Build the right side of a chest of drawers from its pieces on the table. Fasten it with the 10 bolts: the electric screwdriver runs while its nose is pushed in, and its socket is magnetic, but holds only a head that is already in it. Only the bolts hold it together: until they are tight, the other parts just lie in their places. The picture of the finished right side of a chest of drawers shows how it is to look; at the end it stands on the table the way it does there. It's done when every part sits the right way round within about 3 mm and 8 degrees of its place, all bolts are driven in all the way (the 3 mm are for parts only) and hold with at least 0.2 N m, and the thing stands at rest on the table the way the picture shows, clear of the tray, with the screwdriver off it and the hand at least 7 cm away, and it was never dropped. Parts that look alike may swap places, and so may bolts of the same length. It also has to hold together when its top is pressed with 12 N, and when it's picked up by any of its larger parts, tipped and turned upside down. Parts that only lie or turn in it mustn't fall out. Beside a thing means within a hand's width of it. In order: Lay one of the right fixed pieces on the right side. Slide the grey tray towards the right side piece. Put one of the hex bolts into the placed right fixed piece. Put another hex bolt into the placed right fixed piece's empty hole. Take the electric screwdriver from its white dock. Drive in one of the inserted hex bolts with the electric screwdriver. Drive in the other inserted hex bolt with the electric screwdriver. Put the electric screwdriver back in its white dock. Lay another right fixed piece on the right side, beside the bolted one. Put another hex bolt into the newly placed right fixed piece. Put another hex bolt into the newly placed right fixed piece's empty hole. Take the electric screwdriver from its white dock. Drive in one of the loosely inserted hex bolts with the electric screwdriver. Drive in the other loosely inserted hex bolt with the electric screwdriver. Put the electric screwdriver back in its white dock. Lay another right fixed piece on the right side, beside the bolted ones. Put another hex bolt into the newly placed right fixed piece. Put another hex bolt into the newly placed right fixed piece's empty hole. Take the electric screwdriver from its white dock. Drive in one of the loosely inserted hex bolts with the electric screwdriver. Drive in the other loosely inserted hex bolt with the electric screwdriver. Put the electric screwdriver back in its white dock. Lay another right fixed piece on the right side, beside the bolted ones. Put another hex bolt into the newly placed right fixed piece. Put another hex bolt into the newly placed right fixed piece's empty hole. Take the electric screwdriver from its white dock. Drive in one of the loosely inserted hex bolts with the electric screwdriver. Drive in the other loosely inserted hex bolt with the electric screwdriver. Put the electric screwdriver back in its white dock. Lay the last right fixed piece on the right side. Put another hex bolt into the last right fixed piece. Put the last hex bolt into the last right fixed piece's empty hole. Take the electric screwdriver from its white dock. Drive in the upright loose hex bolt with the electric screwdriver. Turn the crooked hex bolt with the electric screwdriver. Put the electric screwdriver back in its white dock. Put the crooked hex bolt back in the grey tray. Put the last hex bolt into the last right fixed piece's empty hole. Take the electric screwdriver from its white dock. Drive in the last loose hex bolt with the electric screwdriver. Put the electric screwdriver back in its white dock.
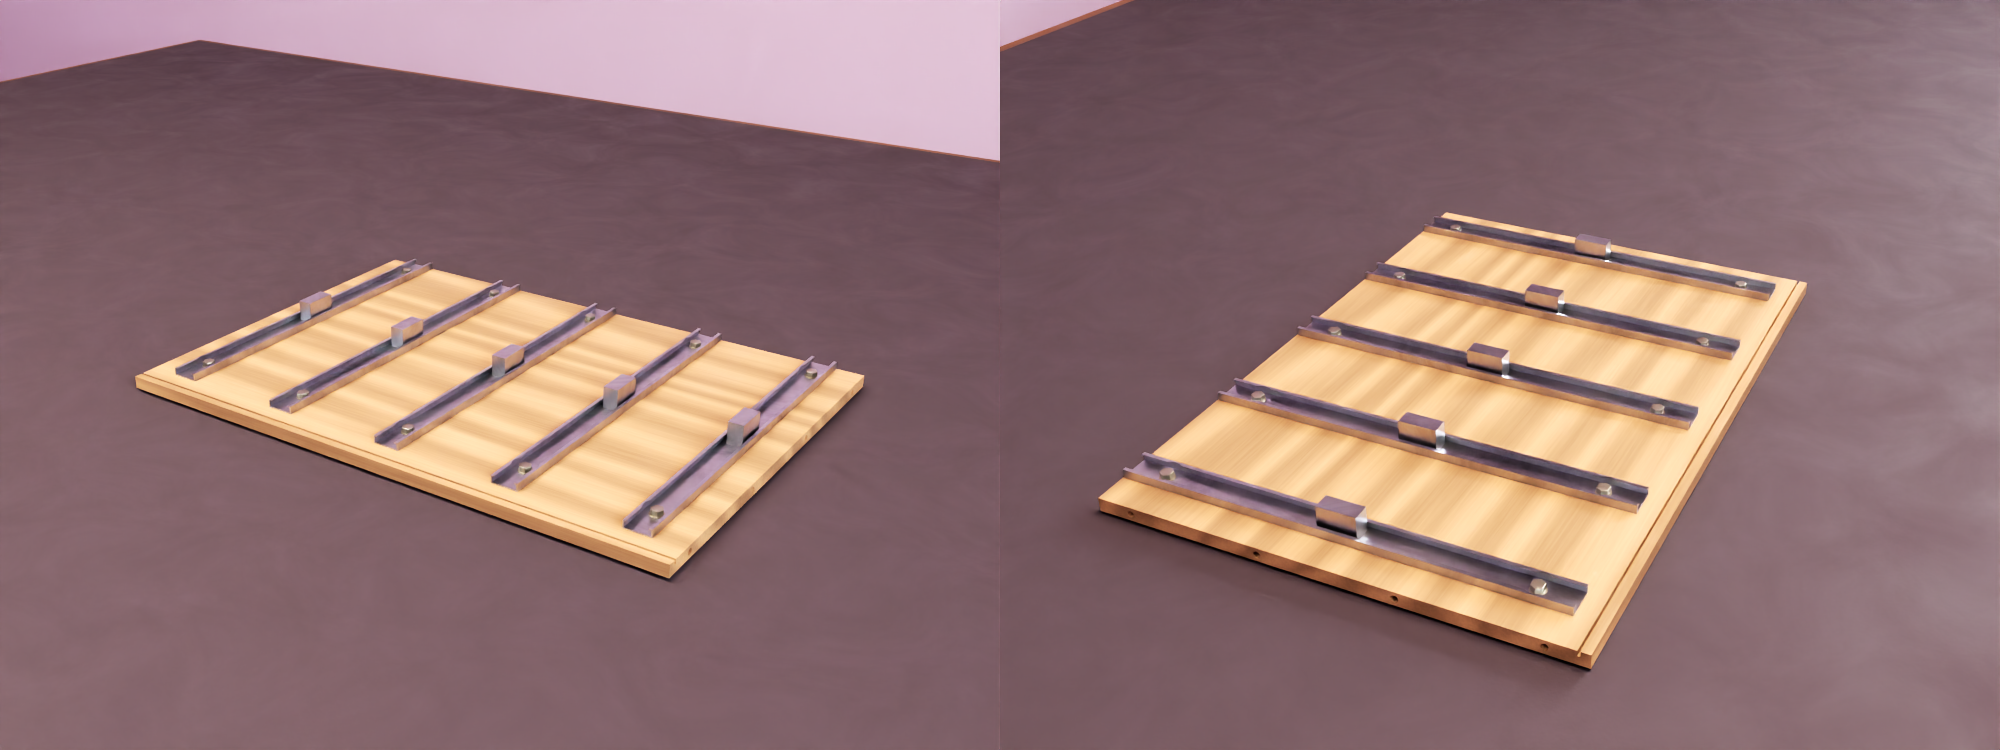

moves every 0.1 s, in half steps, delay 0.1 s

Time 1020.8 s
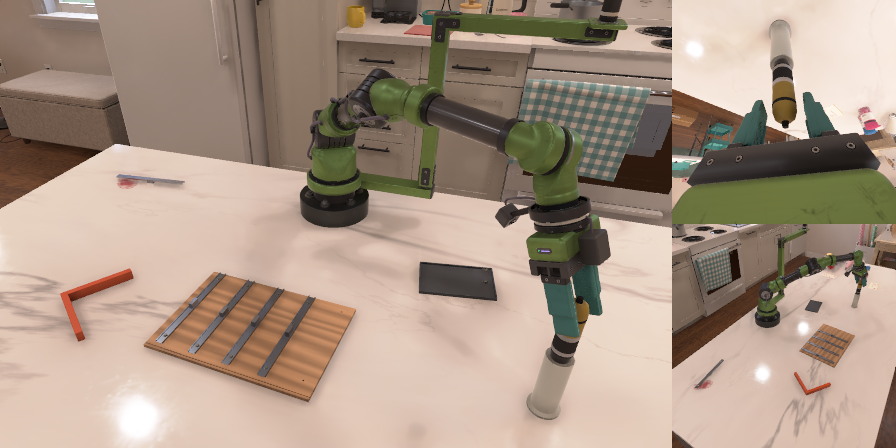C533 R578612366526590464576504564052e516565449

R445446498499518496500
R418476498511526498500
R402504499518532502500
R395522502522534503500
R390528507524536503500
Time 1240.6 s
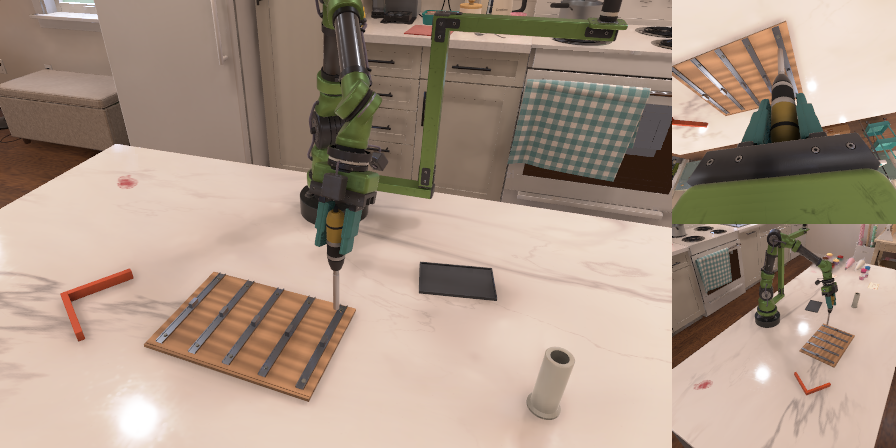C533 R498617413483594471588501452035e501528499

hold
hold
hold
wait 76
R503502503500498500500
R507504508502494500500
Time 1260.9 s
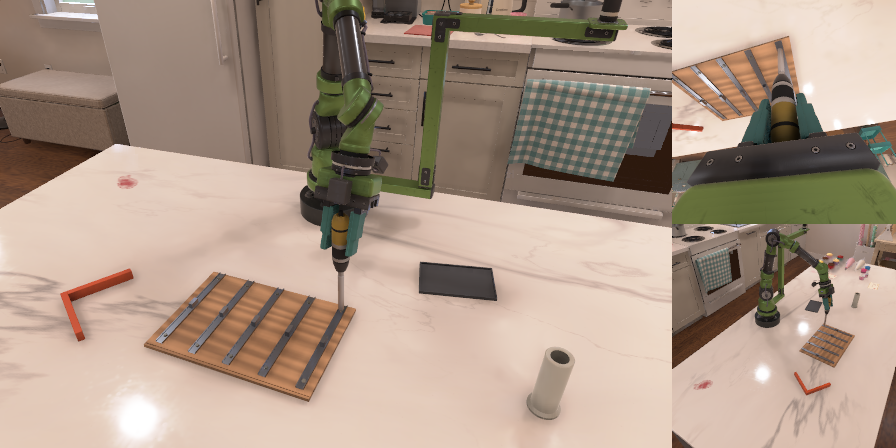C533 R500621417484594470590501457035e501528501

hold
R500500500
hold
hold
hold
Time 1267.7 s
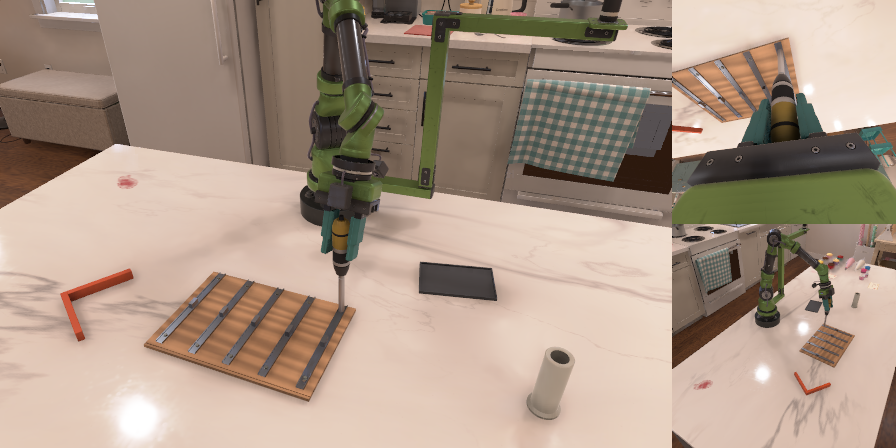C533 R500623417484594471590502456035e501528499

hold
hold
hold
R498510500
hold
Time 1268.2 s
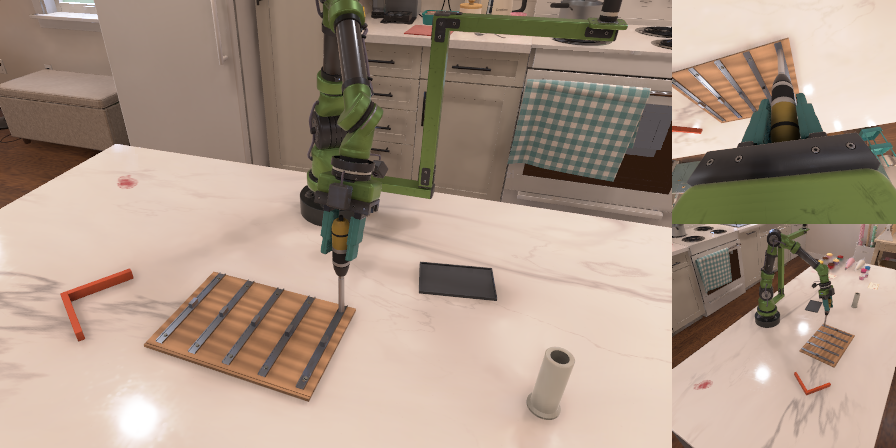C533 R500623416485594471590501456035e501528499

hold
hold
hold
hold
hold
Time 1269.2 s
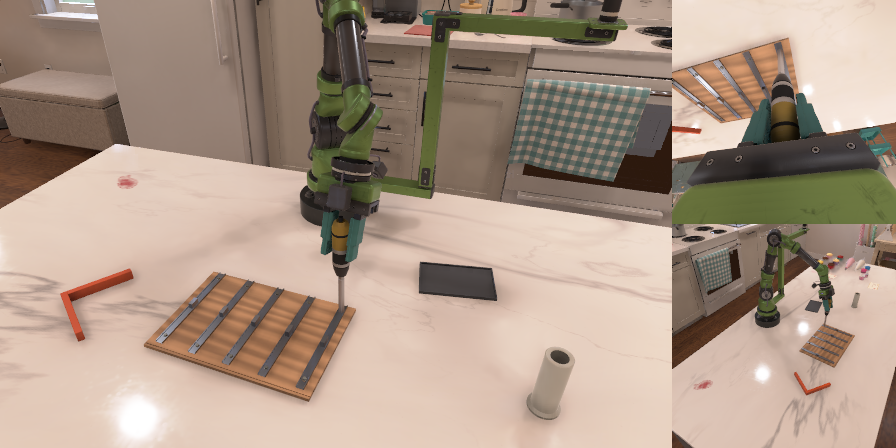C533 R500623416485594471590501457035e501528499

hold
hold
hold
hold
hold
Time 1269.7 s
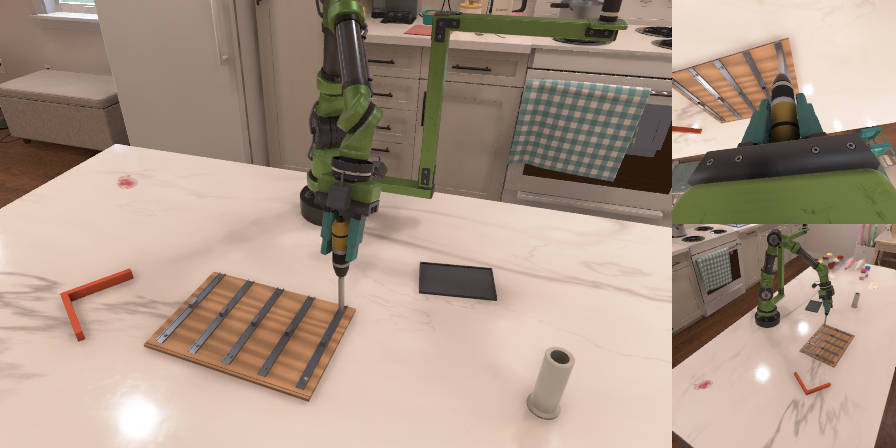C533 R500623416485594471590501457035e501528499

hold
hold
hold
R500500500
R497498497502500500500
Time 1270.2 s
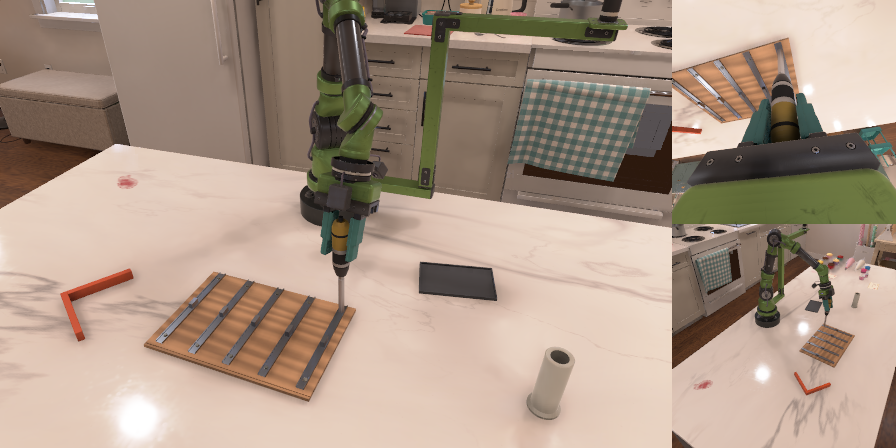C533 R500623416485594471590501457035e501528499

R494500489509500498500
R490502479516500493500
R487504475522500493500
R488506473524500491500
R488508471524500491500
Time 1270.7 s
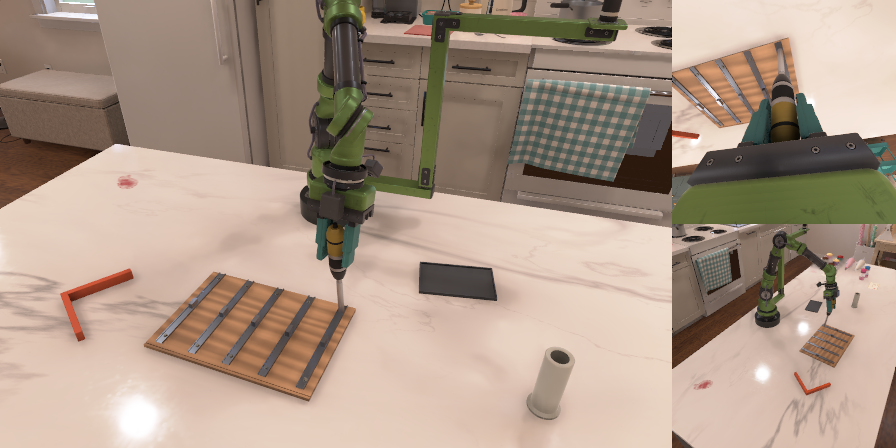C533 R499623413489598482590502457035e502530492

R488508471523500491500
R490508471520500492500
R491508476518500494500
R492506480513500495500
R493504484509500496500
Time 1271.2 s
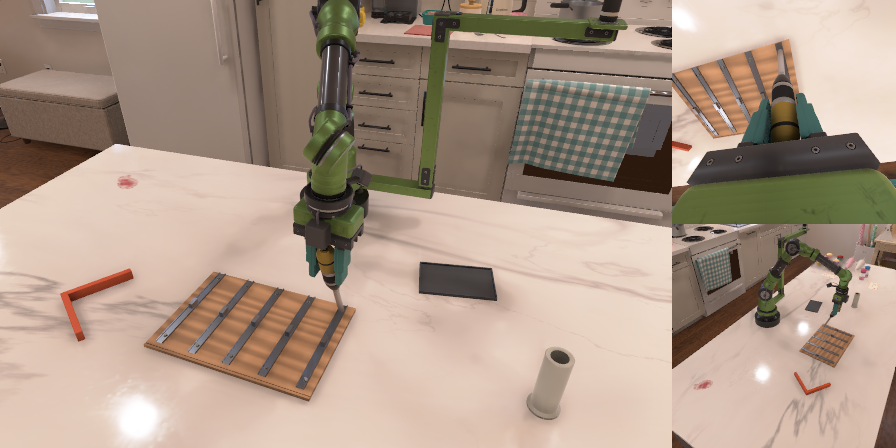C533 R496625405499600507591504458035e501538474

R496500489505500497500
R499492496502500498500
R502484500500500502500
R500478498495500503500
R495474487493500503500
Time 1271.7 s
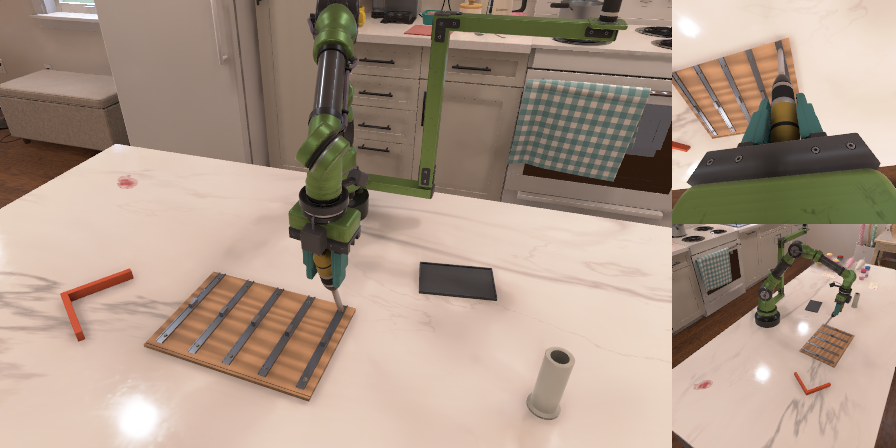C533 R495624403499600509591504458035e501540471

R488476471489500504500
R483484457485500505500
R480488451482500506500
R481490447480500508500
R480488442477498509500
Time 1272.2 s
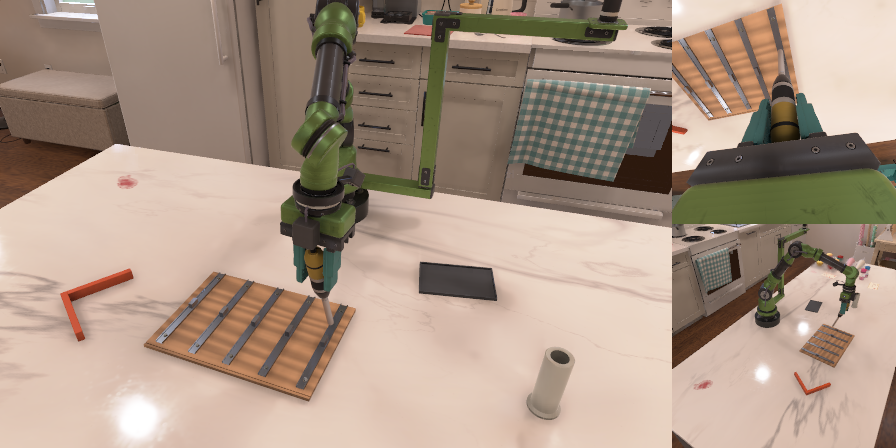C533 R491619394495600496590503457035e501540470

R480490442477498509500
R478492444478500507500
R479494446480500508500
R482496453482500508500
R488506462484500507500
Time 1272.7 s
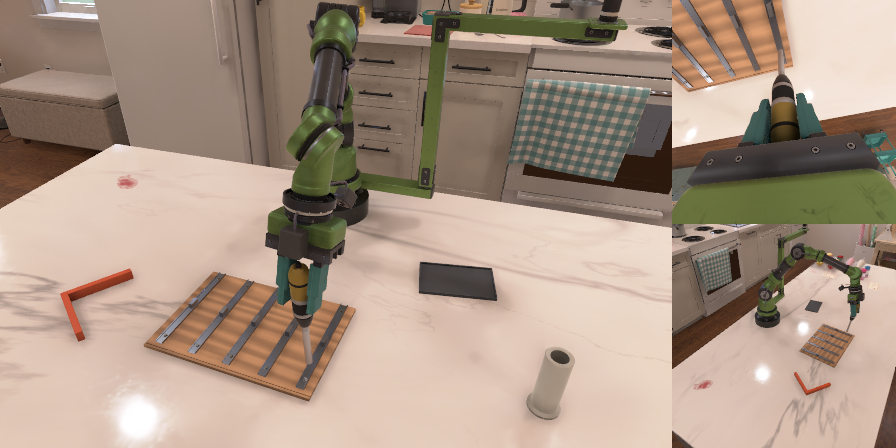C533 R486617378487596477591502458035e501542467

R492512472489500504500
R495508487
R498502498
hold
hold
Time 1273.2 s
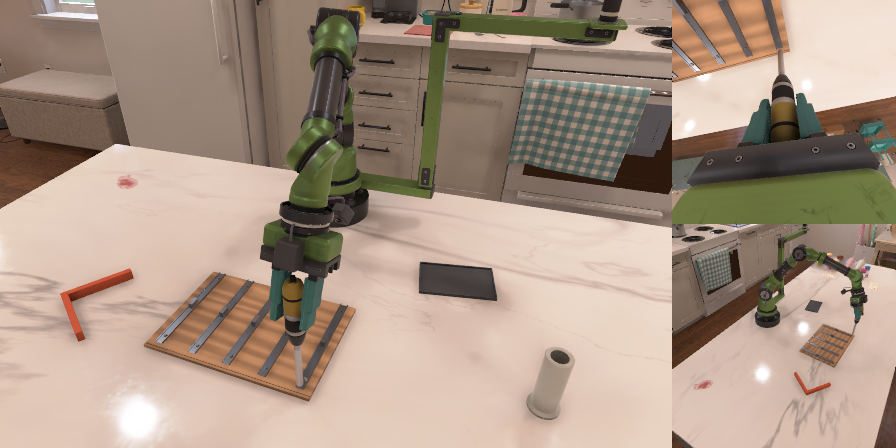C533 R484619374485594471590501457035e501544465

R500498500
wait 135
R502500498500496502500
R507500497503492503500
R511500496505488505500
R513500497507484508500
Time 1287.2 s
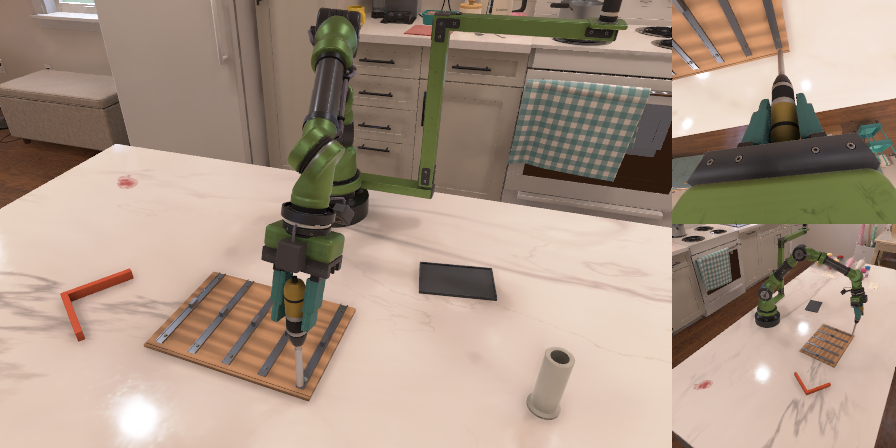C533 R485619373484595471592503460035e501544464

R517502496508480508500
R519502496510480510500
R519504496510480510500
R519504498510478510500
R518504500510478508500
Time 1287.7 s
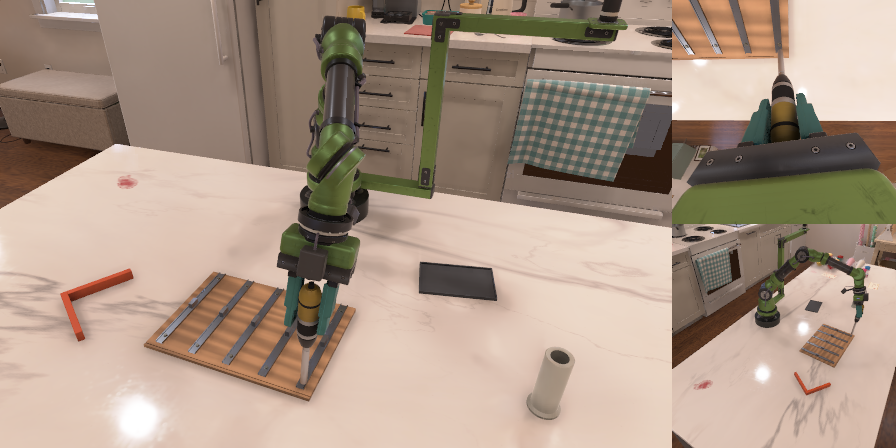C533 R489620372481595476596513477035e503547462

R520504500508480508500
R518504500508482508500
R515504499508484508500
R511502498505490505500
R504500499502496502500
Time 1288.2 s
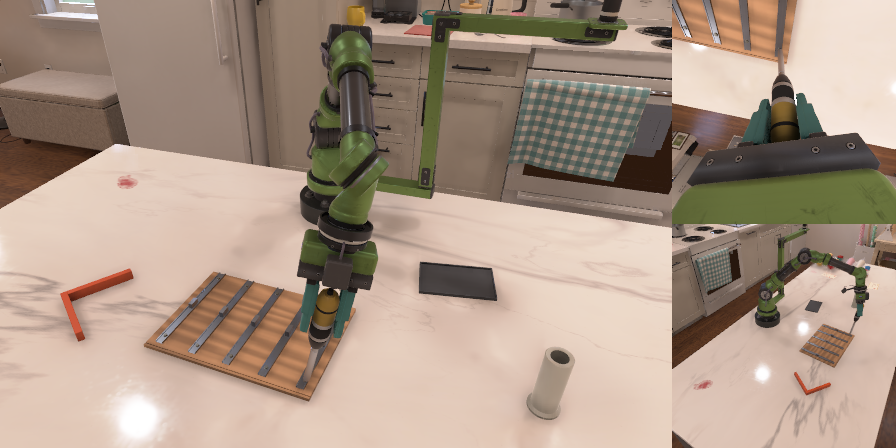C533 R494622372478595481597522497035e505549459

hold
R500498500
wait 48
R500498502
R498498502
R498498502
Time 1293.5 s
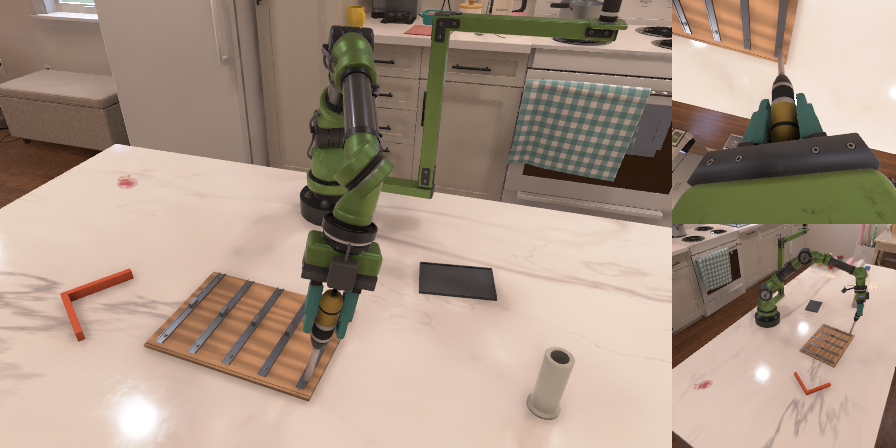C533 R495622372477595481597523498035e506550459

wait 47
R500498498
hold
hold
hold
hold
hold
hold
hold
hold
hold
hold
hold
hold
hold
hold
hold
hold
hold
hold
hold
hold
hold
hold
hold
hold
hold
hold
hold
hold
hold
hold
hold
hold
hold
hold
hold
hold
hold
hold
hold
hold
hold
hold
hold
hold
hold
hold
R500502500
R500506502
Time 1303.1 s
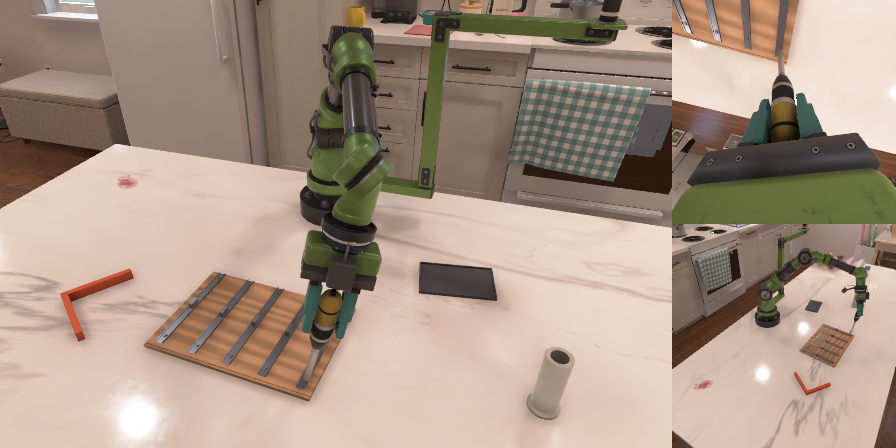C533 R494622372477595481597523498035e506550459

R498508502
R498504502
R500504502
hold
hold
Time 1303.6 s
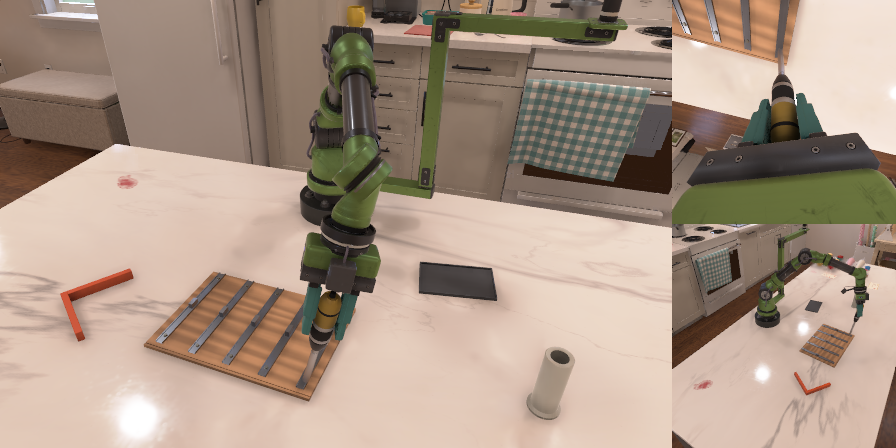C533 R494623372477595481597523498035e506550459

hold
hold
hold
hold
hold
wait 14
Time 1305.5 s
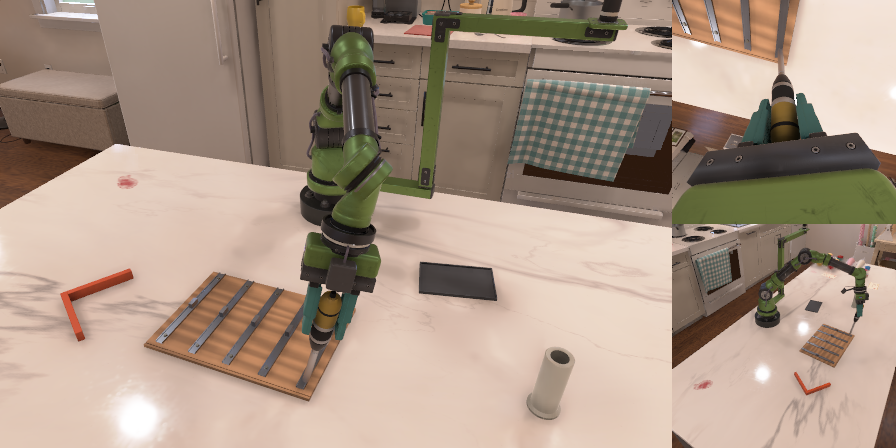C533 R494623372477595480597523498035e506550459

hold
hold
hold
hold
hold
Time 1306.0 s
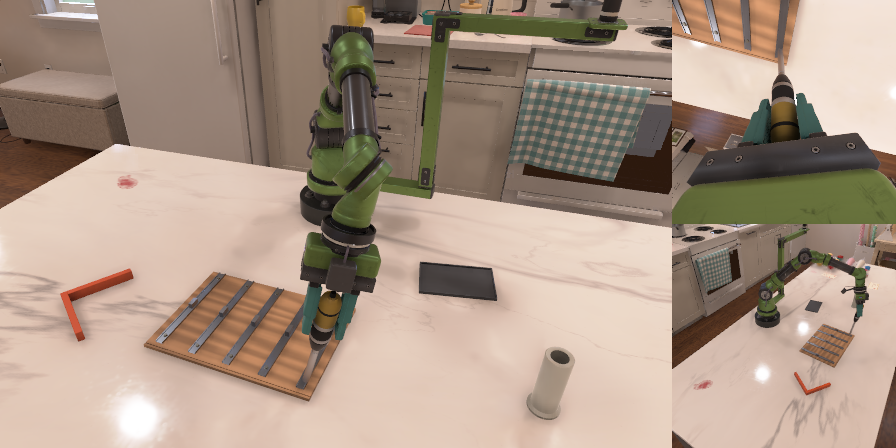C533 R494623372477595481597523498035e506550459

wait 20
R500502500
R500500500
R500496500
R502492498
hold
hold
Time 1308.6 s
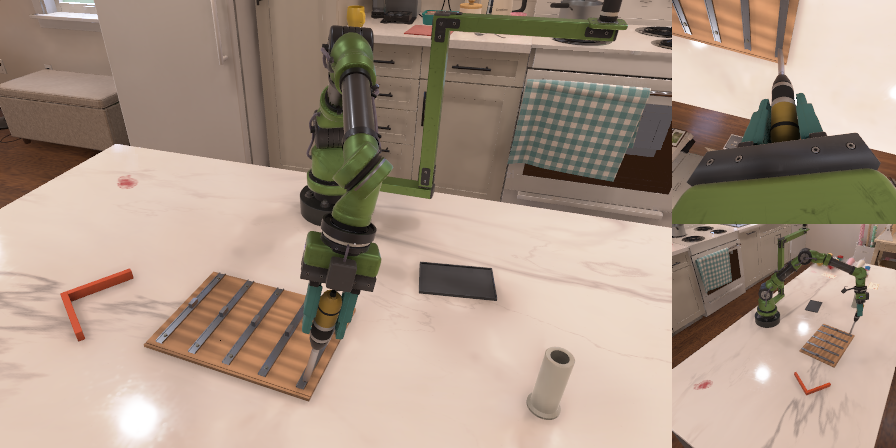C533 R494622372477595481597523498035e506550459

hold
R500496500
hold
hold
R498498502498500498500
R490496506496500491500
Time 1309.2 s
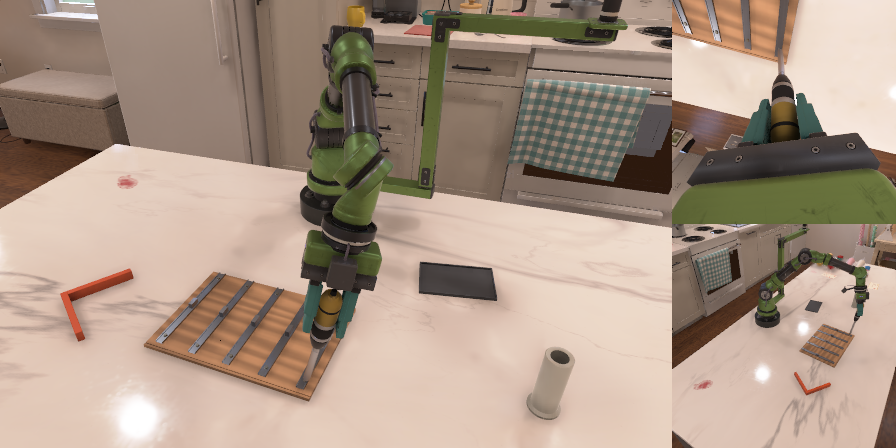C533 R494622372477595481597523498035e506550459

R481494512491500486500
R474494515488500481500
R472494516486500479500
R472496514488500479500
R479496510491500484500
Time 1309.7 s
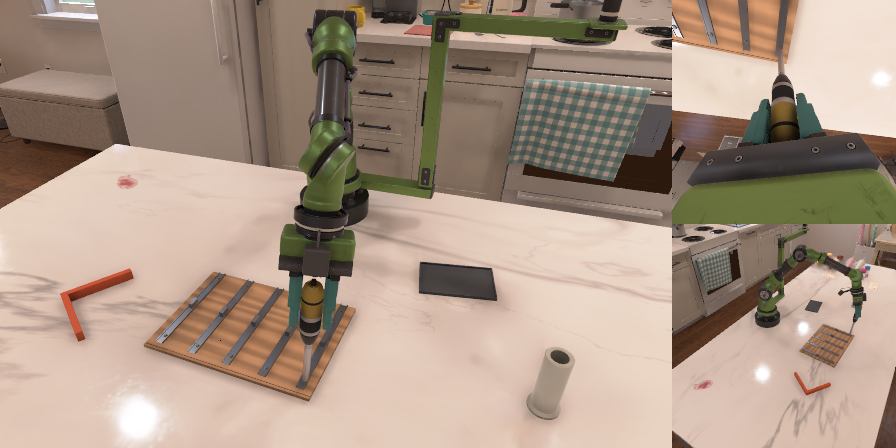C533 R489621375491596472600509497035e499543465

hold
R498498502
R500498502500500500500
hold
hold
